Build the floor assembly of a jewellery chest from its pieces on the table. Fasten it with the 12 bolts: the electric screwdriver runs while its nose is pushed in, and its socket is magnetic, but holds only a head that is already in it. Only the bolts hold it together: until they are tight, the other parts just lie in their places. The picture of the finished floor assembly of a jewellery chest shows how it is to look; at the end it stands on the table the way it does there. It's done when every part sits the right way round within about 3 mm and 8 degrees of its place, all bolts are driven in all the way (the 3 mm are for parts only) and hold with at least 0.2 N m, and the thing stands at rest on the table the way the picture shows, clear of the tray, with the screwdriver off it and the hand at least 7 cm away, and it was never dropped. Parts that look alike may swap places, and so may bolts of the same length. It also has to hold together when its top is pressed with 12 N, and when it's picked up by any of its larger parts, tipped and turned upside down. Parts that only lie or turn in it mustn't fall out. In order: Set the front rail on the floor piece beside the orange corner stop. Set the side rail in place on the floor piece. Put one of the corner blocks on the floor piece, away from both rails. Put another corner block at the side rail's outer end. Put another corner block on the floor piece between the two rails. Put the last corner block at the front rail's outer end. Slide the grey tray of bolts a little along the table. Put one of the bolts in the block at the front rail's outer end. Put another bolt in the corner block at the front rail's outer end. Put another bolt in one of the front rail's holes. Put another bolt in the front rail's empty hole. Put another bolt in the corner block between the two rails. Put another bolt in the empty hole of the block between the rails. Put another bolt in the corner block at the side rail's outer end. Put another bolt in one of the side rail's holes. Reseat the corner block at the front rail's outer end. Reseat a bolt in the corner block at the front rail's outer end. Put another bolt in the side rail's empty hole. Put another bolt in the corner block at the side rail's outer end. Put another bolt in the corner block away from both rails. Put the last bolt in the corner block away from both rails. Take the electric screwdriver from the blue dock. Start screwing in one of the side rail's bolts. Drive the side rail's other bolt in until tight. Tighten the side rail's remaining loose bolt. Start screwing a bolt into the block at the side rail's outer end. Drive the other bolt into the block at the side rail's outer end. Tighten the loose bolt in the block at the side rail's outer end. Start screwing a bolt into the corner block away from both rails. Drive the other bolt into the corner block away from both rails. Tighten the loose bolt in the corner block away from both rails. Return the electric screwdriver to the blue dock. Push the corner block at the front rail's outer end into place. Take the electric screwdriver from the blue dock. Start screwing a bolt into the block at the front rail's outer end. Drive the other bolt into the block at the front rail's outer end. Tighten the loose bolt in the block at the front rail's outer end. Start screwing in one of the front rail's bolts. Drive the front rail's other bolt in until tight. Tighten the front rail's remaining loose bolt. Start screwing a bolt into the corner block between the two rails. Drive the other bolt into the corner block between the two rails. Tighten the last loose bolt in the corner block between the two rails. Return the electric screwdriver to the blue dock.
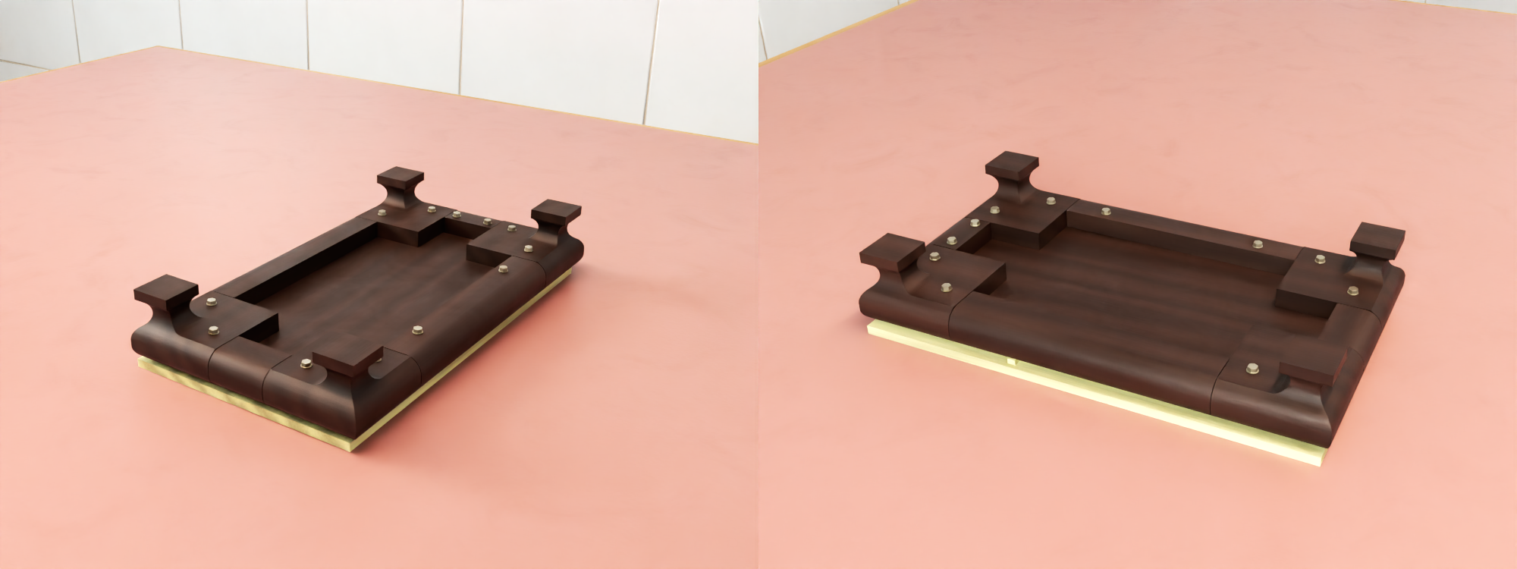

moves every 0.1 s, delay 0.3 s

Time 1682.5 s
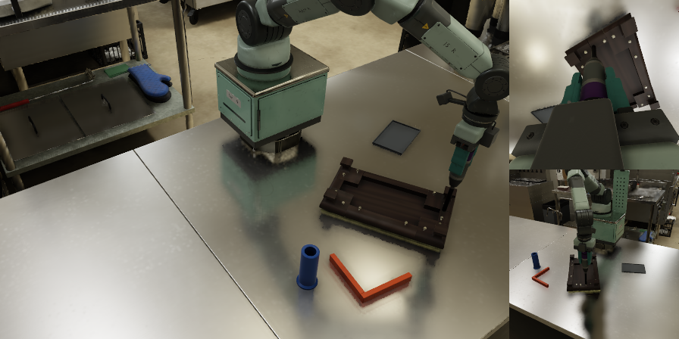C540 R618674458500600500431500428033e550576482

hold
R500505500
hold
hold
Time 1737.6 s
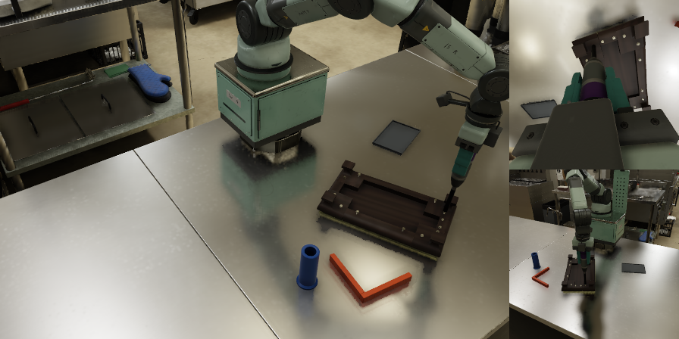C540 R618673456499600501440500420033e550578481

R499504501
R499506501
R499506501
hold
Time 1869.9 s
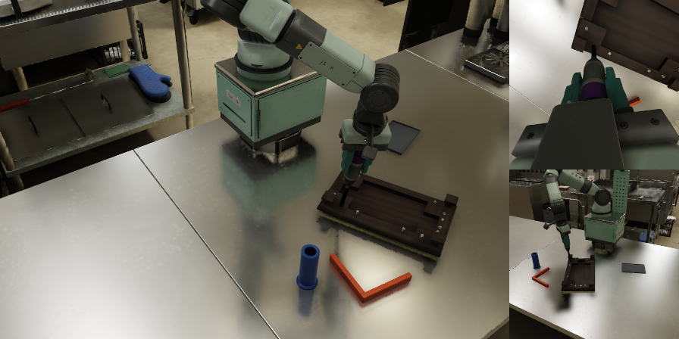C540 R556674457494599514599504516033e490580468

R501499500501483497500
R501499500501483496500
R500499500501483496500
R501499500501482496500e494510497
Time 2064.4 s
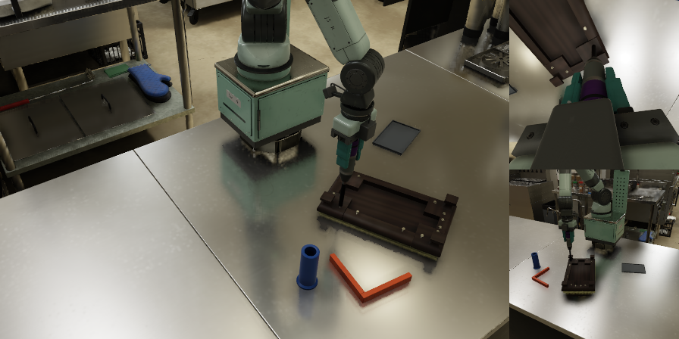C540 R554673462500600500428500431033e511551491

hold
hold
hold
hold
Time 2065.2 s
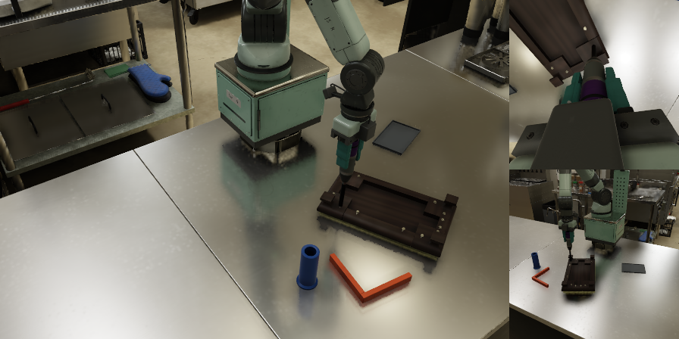C540 R554673462500600500428500431033e511551491

R501495500
R501494500
R500496499
R500497499
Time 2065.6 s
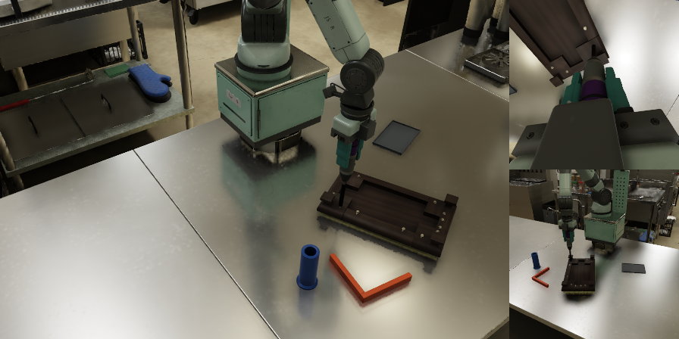C540 R554672462500600500428500431033e511551491

R500498499501500500500
R500499499
hold
hold
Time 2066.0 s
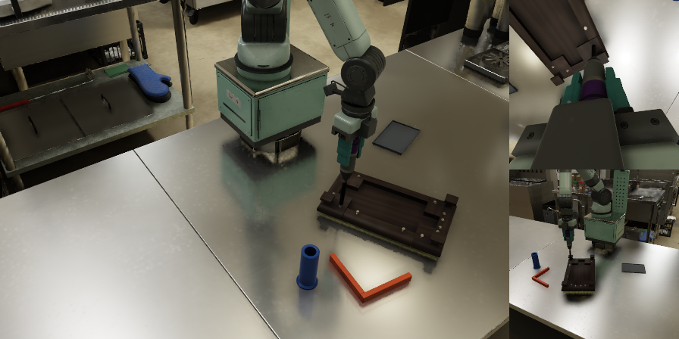C540 R554671462500600500428500431033e510550492

R500498500
R499496500
R499494499
R500494500
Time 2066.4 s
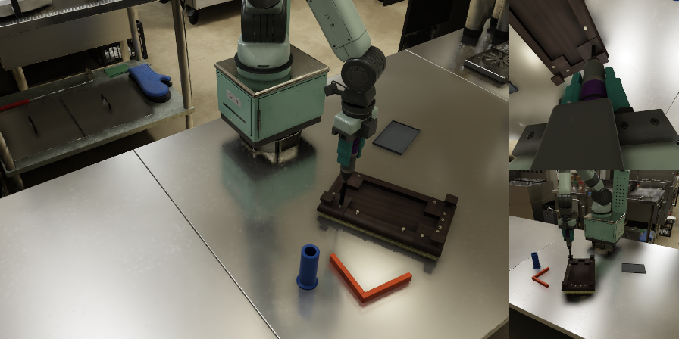C540 R554671462500600501428501431033e510550491

R500493499
R500492499501500500500
R500492498
R500494498
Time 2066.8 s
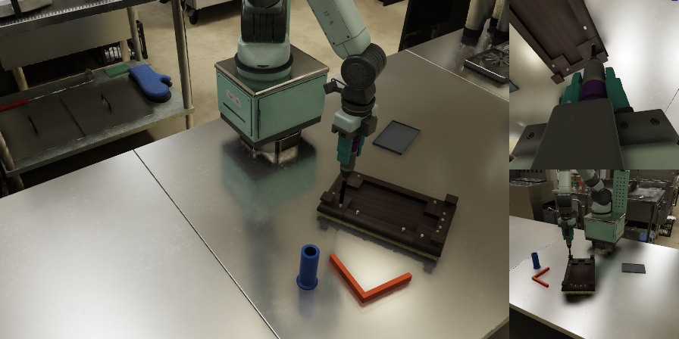C540 R554669462500600501428501431033e509549493

R501496499501500499500
hold
R500499500500500500500
hold
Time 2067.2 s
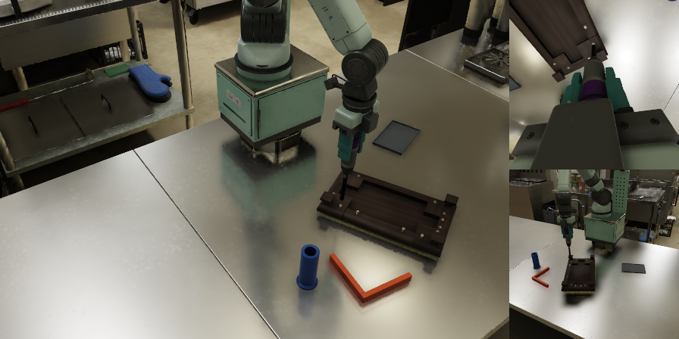C540 R554666461501600502428502431033e508549493

hold
hold
hold
hold
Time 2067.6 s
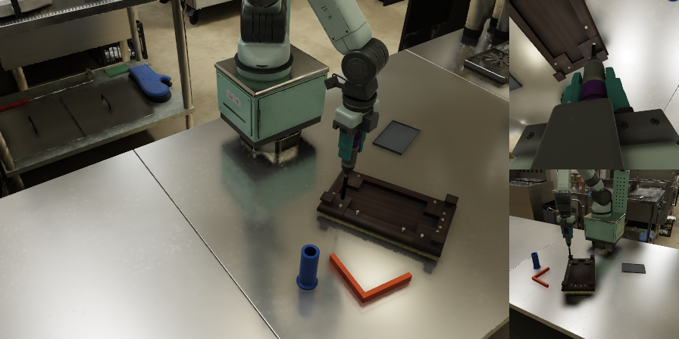C540 R554666461501600502428502431033e508549493

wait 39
R500500500
R500502500
R499505501
R499508501
R500508501
R500505500
R500503500
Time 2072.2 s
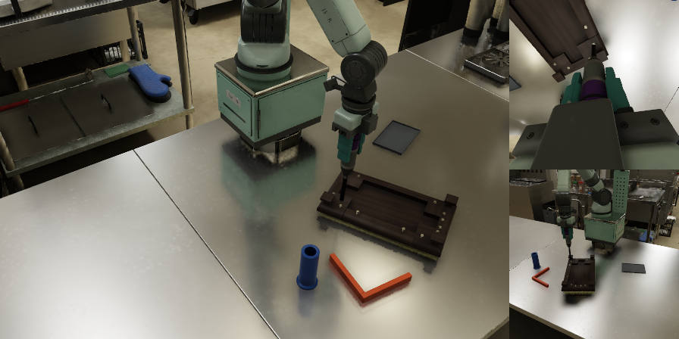C540 R554668461501600502428502431033e508550492

hold
R500500501499500500500
R500500501
hold
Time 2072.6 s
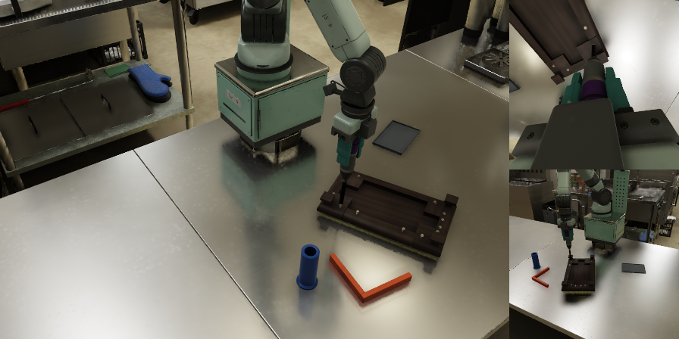C540 R554670461501600502428502431033e509551491

R500500501
R501500501499500501500
hold
R500500501
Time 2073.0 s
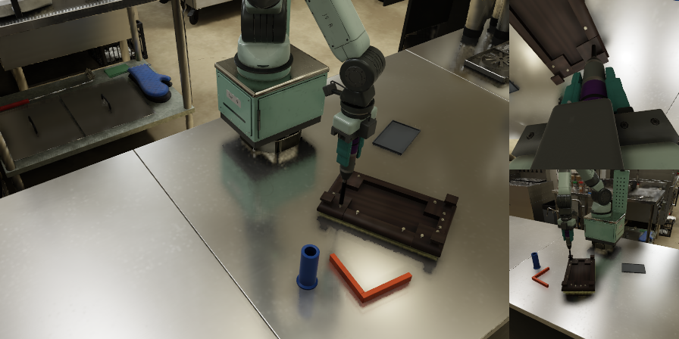C540 R554671462501600501428501431033e510550491

hold
R500501501
R500502500
R500502500499500500500
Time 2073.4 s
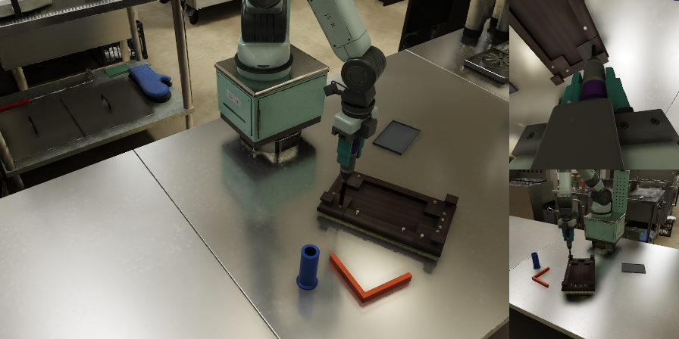C540 R554671462500600500428500431033e511550492

R500502501
R500503501
R500502500
R500502500
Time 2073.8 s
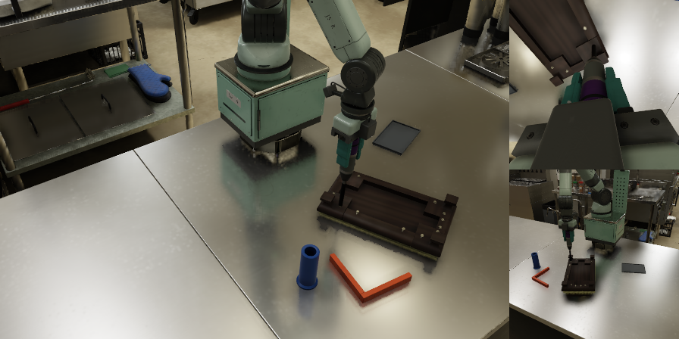C540 R554672462500600500428500431033e511550492

hold
hold
hold
hold
R500502500
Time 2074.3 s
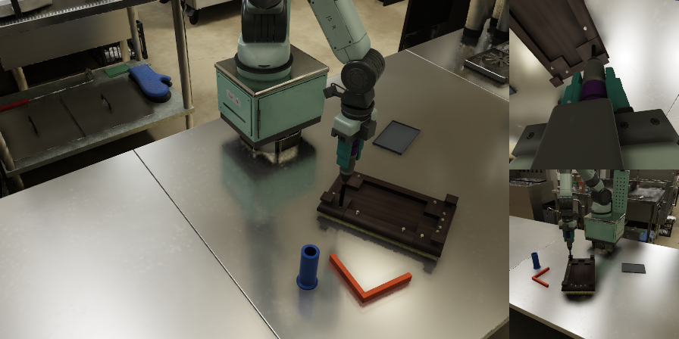C540 R554673462500600499428499431033e512551491

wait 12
R500503500
hold
R499502500
hold
hold
R500502500
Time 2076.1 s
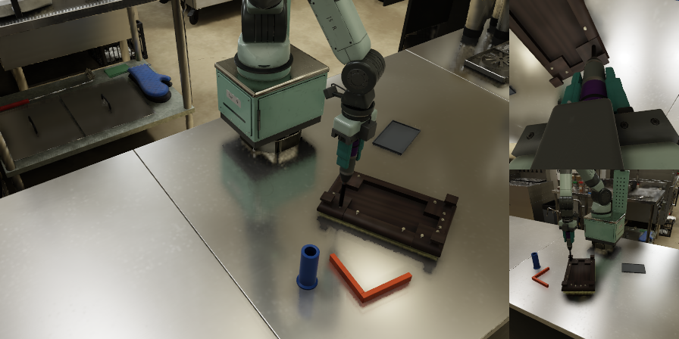C540 R554673462499600500428499431033e512551491

hold
hold
hold
hold
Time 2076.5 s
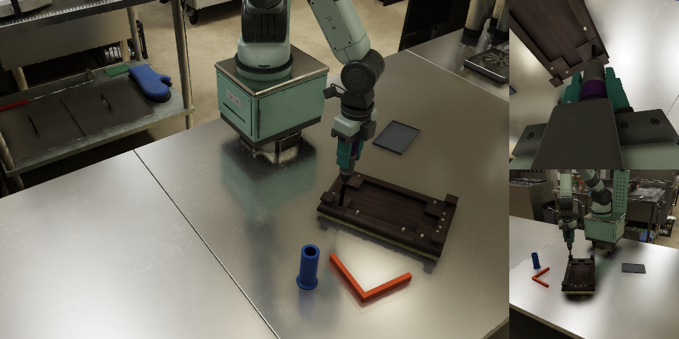C540 R554673462500600500428499431033e512551491

R500501500
R500500500
R499498500
R499497500
R500495500
